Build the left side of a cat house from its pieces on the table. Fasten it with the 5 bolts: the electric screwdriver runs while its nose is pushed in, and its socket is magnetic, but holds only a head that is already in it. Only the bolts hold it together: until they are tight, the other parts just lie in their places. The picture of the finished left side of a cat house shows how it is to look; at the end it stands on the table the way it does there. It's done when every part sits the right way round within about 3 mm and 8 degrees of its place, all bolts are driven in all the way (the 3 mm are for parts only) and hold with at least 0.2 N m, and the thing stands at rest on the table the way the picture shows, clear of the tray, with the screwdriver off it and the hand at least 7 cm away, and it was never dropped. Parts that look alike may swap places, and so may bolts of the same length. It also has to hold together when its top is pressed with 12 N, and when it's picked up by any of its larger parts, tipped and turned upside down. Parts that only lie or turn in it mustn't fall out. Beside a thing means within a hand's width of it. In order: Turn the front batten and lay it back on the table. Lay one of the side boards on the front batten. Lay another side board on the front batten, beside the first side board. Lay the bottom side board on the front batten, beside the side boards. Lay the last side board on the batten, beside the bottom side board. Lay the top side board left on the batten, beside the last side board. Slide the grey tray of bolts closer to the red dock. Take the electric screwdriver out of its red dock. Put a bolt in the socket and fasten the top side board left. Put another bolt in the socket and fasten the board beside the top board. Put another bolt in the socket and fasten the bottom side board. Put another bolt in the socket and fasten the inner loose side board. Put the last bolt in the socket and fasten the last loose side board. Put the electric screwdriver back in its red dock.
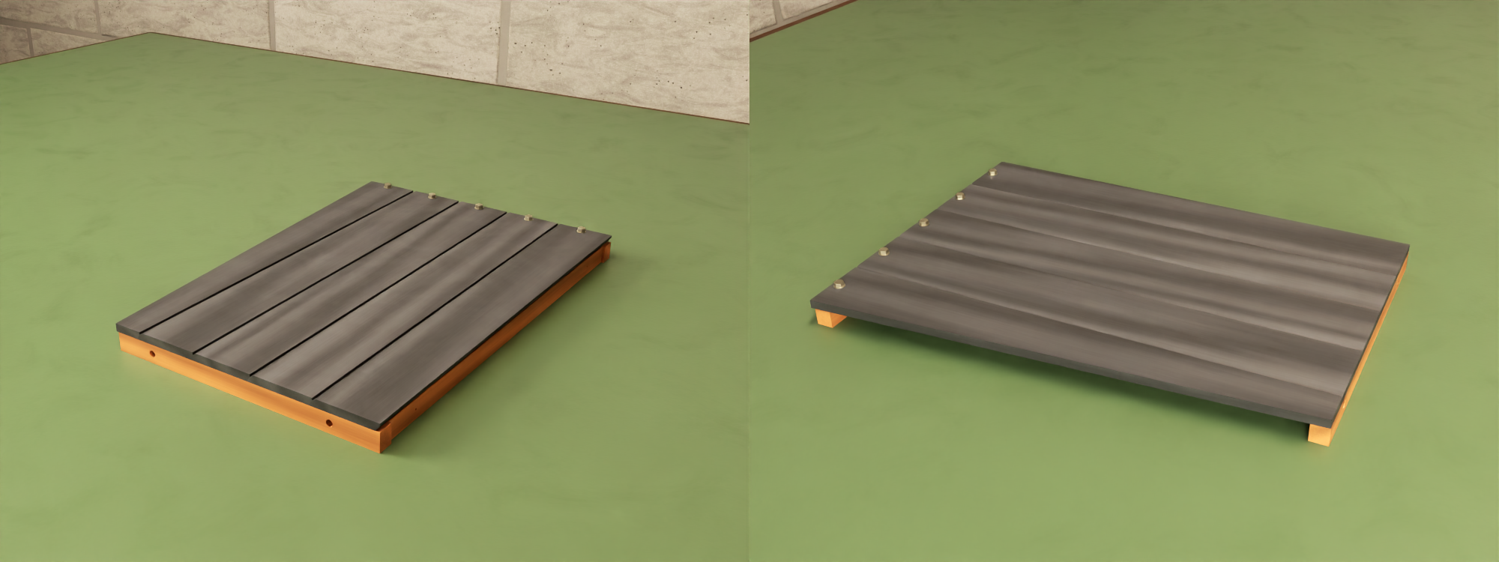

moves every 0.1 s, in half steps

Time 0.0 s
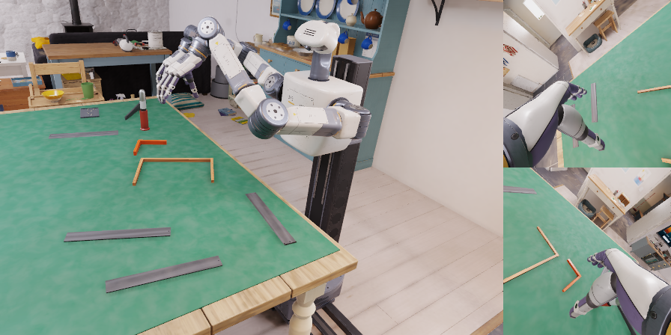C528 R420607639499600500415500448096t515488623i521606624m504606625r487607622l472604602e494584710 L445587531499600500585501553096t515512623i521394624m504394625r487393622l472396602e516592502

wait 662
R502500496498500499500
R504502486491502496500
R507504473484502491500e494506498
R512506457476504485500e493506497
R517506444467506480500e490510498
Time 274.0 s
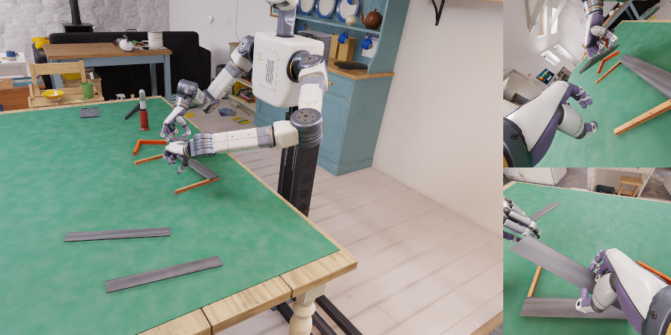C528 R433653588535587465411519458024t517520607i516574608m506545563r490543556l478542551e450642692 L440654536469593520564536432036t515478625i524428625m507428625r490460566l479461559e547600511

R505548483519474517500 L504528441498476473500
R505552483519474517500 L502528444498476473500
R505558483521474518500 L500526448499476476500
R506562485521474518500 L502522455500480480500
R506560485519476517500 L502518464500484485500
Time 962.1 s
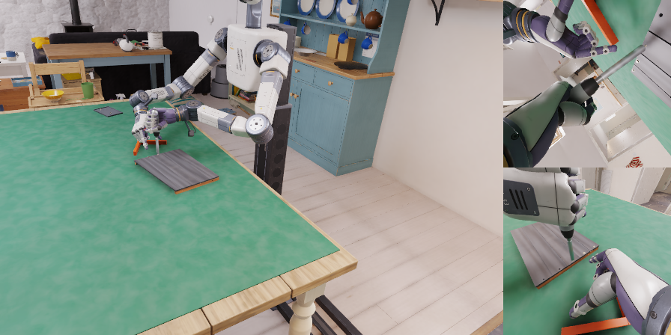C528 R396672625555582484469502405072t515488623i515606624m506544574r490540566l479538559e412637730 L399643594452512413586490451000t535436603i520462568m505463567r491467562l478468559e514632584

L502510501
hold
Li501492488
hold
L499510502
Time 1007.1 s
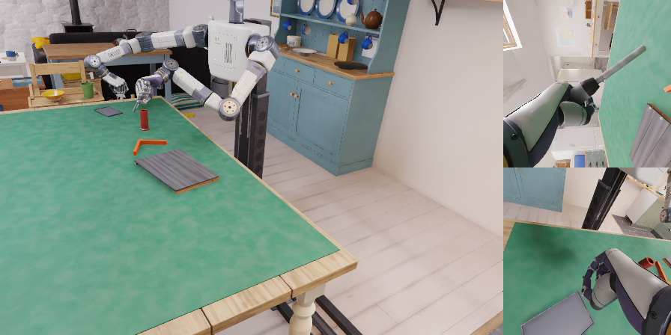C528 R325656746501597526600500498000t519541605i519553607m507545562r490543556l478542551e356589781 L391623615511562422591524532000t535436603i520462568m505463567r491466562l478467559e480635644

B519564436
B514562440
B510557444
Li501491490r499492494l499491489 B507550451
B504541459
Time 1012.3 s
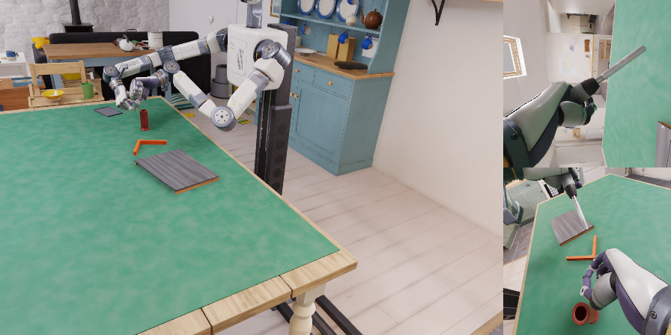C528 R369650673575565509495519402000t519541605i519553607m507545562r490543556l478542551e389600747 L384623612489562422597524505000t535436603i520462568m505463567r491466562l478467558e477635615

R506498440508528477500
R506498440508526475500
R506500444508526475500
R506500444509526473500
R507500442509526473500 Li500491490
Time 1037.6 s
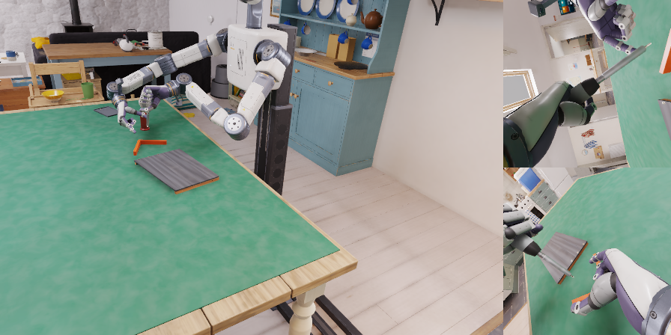C528 R380657639588545487471531409067t516492623i515605624m507543574r490540566l478539559e392608730 L394629608475542412597514479000t535436603i520462568m505463567r491466562l478467558e493639601

R551540461489486530500 L540524482473524491500l500491488
R552540464487484529500 L541526481472524490500i502491490
R554536464486484529500 L543524481472524490500
R551534467487486525500 L540524482473522491500
R547528472488486523500 L537522485477520492500e556474454
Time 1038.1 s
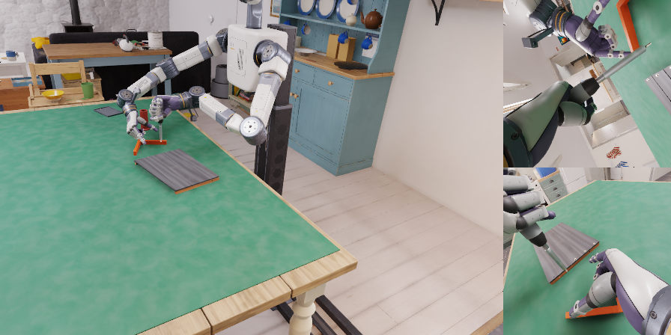C528 R393668630576564492478514404072t515488623i516606624m507543574r490540566l478539559e394613728 L404635603459522411591498458000t535436603i520462567m505463567r491466562l478467558e510636588

R538522477490488519500 L528518486481516494500i501491490r498492494
R527514483493492512500 L520512489487510495500
R515508491495496507500 L511506494493506497500
Ll500491489
Lr499492494
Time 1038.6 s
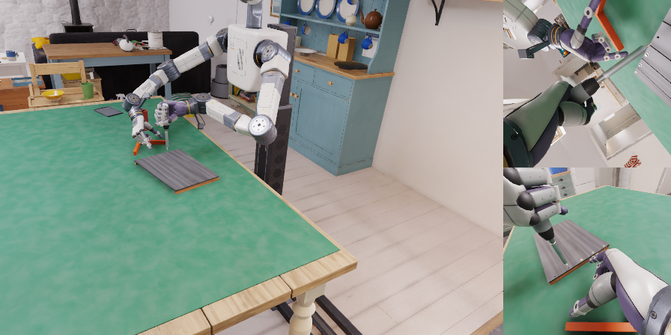C528 R399671626570571493483507402072t515488623i516606624m507543574r490540566l478539559e396615727 L408638601452513413587490451000t535436603i520462567m505463567r490466562l478467558e517632582

R500500500 L499500502503500499500
hold
L500498500m501492489
hold
Li500491490
Lm500492489
hold
Lr500492494
hold
Li501491490
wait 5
Lr499492494
Ll499491490
Lm499492489
hold
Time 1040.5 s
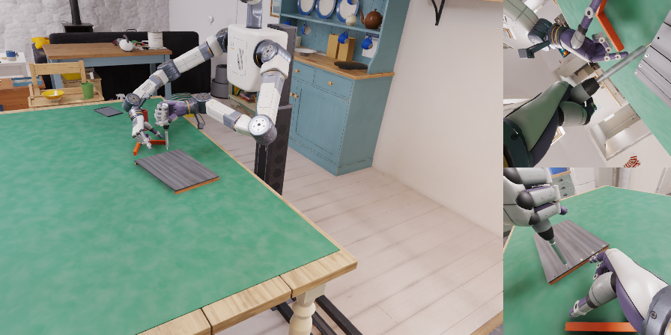C528 R399671626570571493483507402072t515488623i516606624m507543574r490540566l478539559e396615727 L408638601452514413586490451000t535436603i520462568m505463567r491466562l477467558e517632582

hold
Lm500492489r498492493
hold
hold
hold
Ll500491489
hold
Lr499492494
Li502491490
Lr500492494
hold
hold
hold
Li501491490m501492489
hold
hold
hold
Lm500492489r499492493
hold
hold
Li500491490
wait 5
Lm499492489
Li501491490r498492494
hold
hold
hold
Lm500492489
hold
Lr499492493
hold
Lr500492493
hold
Lm501492489
Li502491490
hold
Lr499492494
hold
hold
Li501491490m500492489
hold
hold
hold
hold
L500500500
L498506499i500491490m499492489
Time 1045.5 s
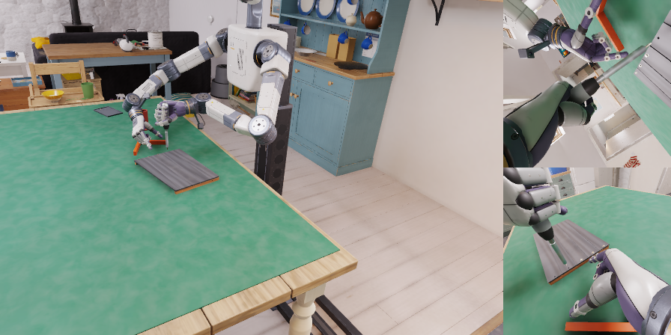C528 R399671626570571493483507402072t515488623i516606624m507543574r490540566l478539559e396615727 L408638601452514413586490451000t535436603i520462567m506463567r491466562l478467558e517632582

L498510499
L498510499
L499508502
hold
L500502500
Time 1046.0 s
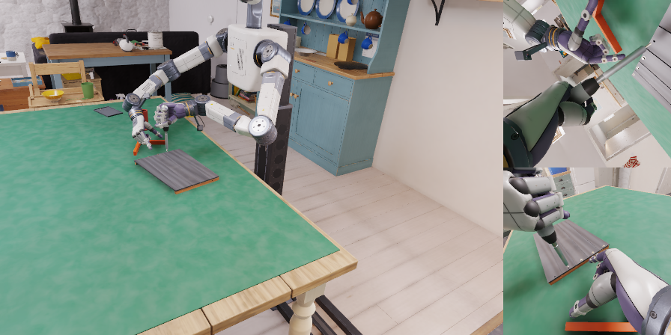C528 R399671626570571493483507402072t515488623i516606624m507543574r490540566l478539559e396615727 L408640601452514413586490451000t535436603i520462568m505463567r491466562l478467558e517633583

L501500498m500492489
hold
Li501491490
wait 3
Lm501492489
Ll500492488
Lr498492493
hold
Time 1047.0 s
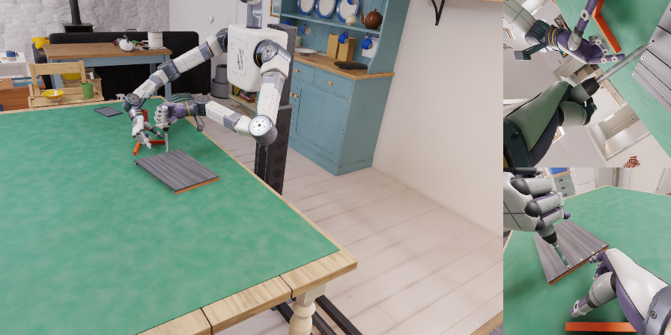C528 R399671626570571493483507402072t515488623i516606624m507543574r490540566l478539559e396615727 L408640601452514413586490451000t535436603i520462567m506463567r490466562l478467558e517633583

hold
hold
Li502491490
Lr499492494l500491489
Lm500492489
hold
hold
Li501491490
Lm499492490
Lr500492494
hold
hold
Li500491490
hold
hold
Lm500492489l500491490
Lr499492494
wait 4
Li501491490
hold
Lm501492489
Ll499492489
Lr498492493
hold
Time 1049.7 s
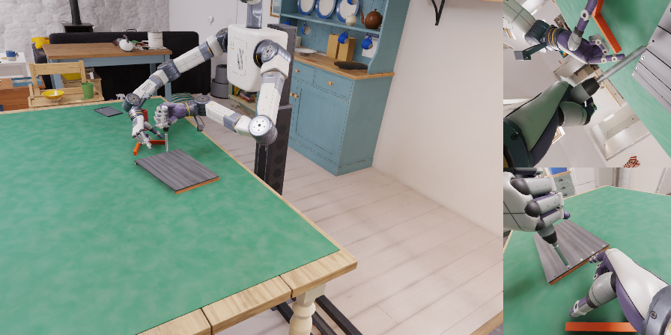C528 R399671626570571493483507402072t515488623i516606624m507543574r490540566l478539559e396615727 L408640601452514413586490451000t535436603i520462567m506463567r490466562l477467558e517633583

Lm500492489
hold
hold
hold
Li502491490r499492494
Ll500491489
hold
hold
Lr500492494
Li501491490
Ll500491489
hold
Lm499492489
hold
Lr499492493
Li500491490
Lm500492489
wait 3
L501502503
L501504503
hold
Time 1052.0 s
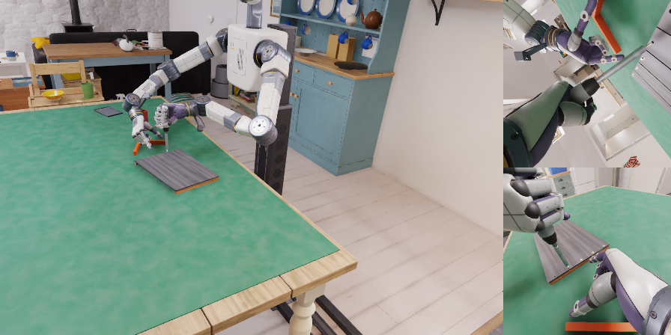C528 R399671626570571493483507402072t515488623i516606624m507543574r490540566l478539559e396615727 L408641601452514413586490451000t535436603i520462567m505463567r491466562l478467558e517633583

L500502500i501491490
L500504500r498492494
hold
L500502500m501492489
L500502500
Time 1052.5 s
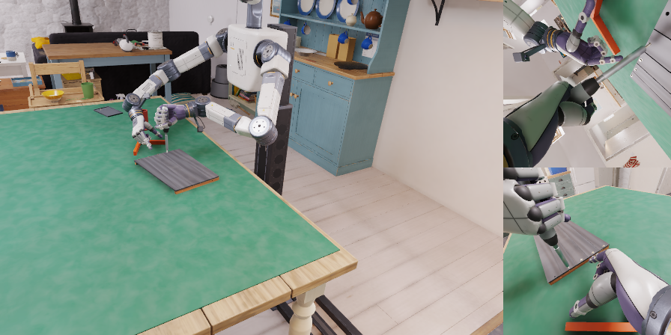C528 R399671626570571493483507402072t515488623i516606624m507543574r490540566l478539559e396615727 L408641601452514413586490451000t535436603i520462567m505463567r490466562l478467558e518633583

hold
hold
hold
Lr500492493
hold
Lm500492488
Li502491490
hold
Lr499492494
hold
Lm499492489
Li501491490
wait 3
Lm500492489
L500500500i500491490
L500502500
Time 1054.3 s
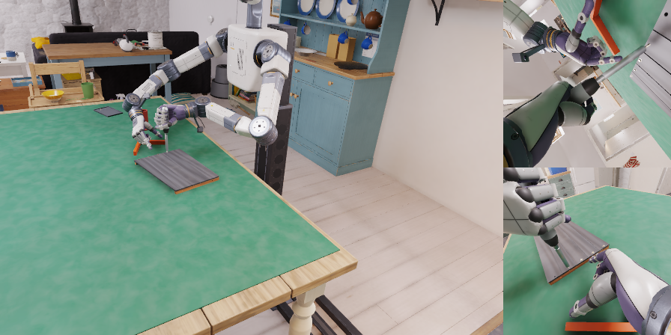C528 R399671626570571493483507402072t515488623i516606624m507543574r490540566l478539559e396615727 L408642601452514413586490451000t535436603i520462567m505463567r491466562l478467558e518634584

L500504500
L501506503
L501506503
L500506500r498492494
L500506500
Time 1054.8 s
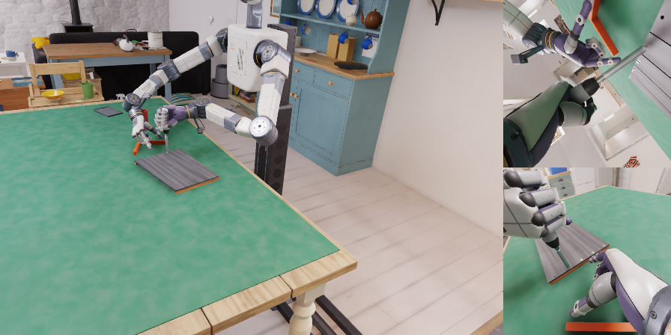C528 R399671626570571493483507402072t515488623i516606624m507543574r490540566l478539559e396615727 L408643601452514413586490451000t535436603i520462567m505463567r490466562l478467558e518634584

hold
L500508500i501491490
L500510500
Lm501492489l500491490
Lr500492493
L502508501
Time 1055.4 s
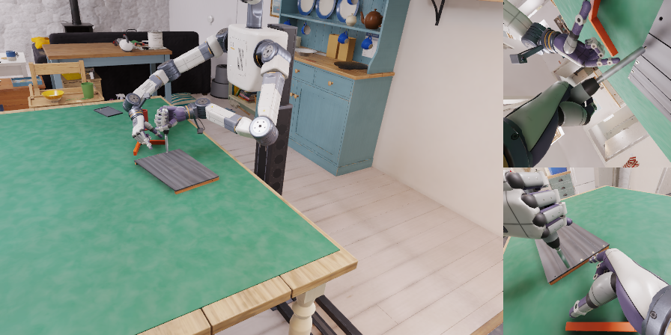C528 R399671626570571493483507402072t515488623i516606624m507543574r490540566l478539559e396615727 L408643601452515413586491451000t535436603i520462567m506463567r490466562l478467558e518634584

hold
L501510503m500492489
hold
Lr499492494
Li502491490
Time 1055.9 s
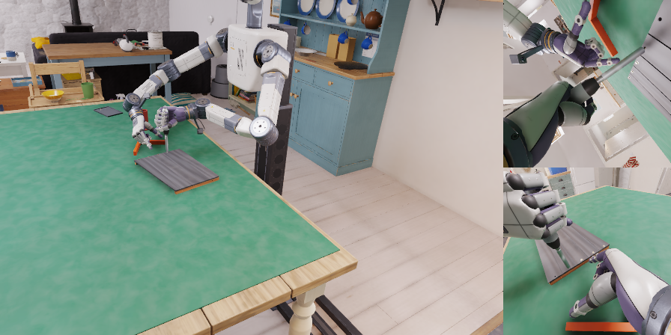C528 R399671626570571493483507402072t515488623i516606624m507543574r490540566l478539559e396615727 L408644601452514413586491451000t535436603i520462567m506463567r491466562l478467558e518634584

hold
L500510500
Ll499492489
L502510501
Li501491490
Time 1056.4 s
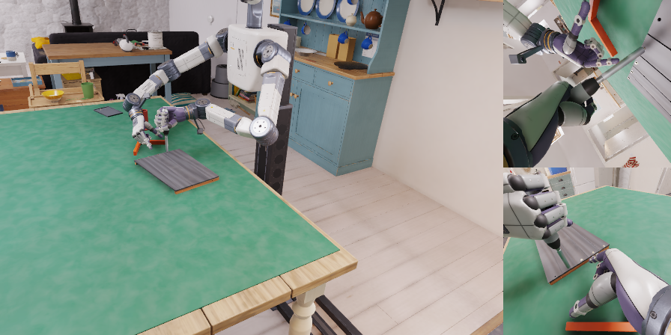C528 R399671626570571493483507402072t515488623i516606624m507543574r490540566l478539559e396615727 L408644601452515413586491451000t535436603i520462567m506463567r491466562l477467558e518634584

L501510503
hold
hold
hold
L499510502
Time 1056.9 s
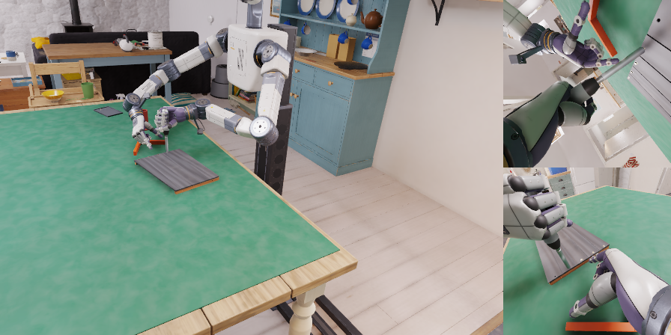C528 R399671626570571493483507402072t515488623i516606624m507543574r490540566l478539559e396615727 L408644601452515413586491451000t535436603i520462567m506463567r491466562l477467558e518634584

hold
L502510501l500491490
L502510501
Li500491490
L499512502m499492489
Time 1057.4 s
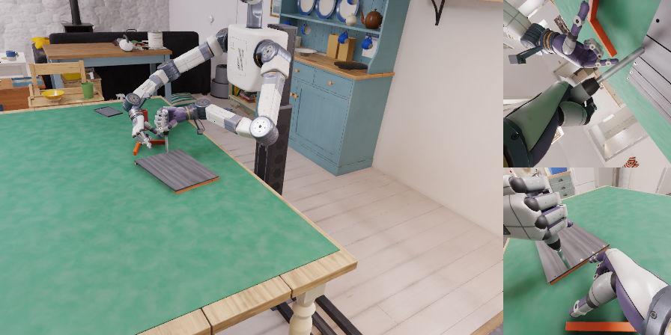C528 R399671626570571493483507402072t515488623i516606624m507543574r490540566l478539559e396615727 L408644601452515413586491451000t535436603i520462567m506463567r491466562l477467558e518634584

hold
hold
L502510501
Li501491490
Lm500492490l500491489
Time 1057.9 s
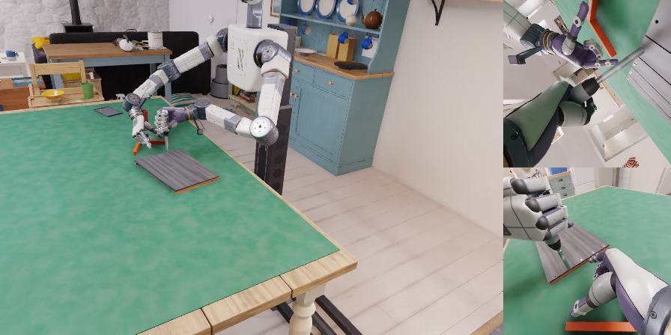C528 R399671626570571493483507402072t515488623i516606624m507543574r490540566l478539559e396615727 L408645601452515413586491451000t535436603i520462567m505463567r491466562l477467558e518634584

L501510503
hold
L501512503m501492489
hold
hold
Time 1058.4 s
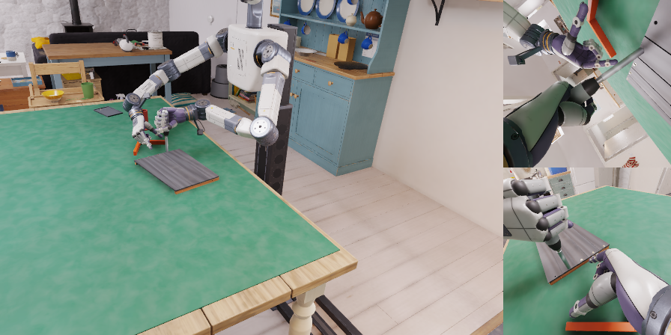C528 R399671626570571493483507402072t515488623i516606624m507543574r490540566l478539559e396615727 L408645601452515413586491451000t535436603i520462568m505463567r491466562l478467558e518635584

hold
Li502491490
hold
hold
Li501491490
